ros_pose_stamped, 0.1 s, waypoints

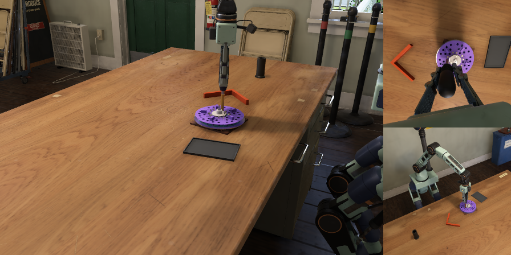R 552 229 145, 0 0 -100, -42 91 0, 32. Base. Camera 110 1312 509, 42 -81 -42, -89 -46 1
pose: {position: {x: 0.5522, y: 0.2286, z: 0.1452}, orientation: {x: -0.218, y: 0.976, z: 0.000, w: 0.003}}
gripper: {position: 0.0317}
base: {forward: 0.0000, left: 0.0000, turn_left: 0.000}

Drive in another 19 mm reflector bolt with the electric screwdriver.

pose: {position: {x: 0.5522, y: 0.2286, z: 0.1438}, orientation: {x: -0.217, y: 0.976, z: 0.001, w: 0.002}}
gripper: {position: 0.0000}
base: {forward: 0.0001, left: -0.0007, turn_left: 0.000}
